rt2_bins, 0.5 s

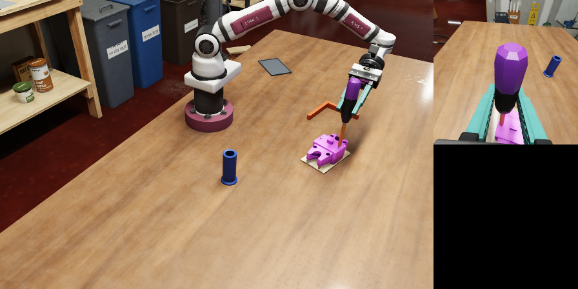R 457 -2 955, -7 -87 -50, -100 8 0, 32. Camera 630 -968 1528, -42 68 -61, 85 53 0

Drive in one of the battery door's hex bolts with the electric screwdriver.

0 128 128 126 128 128 128 254
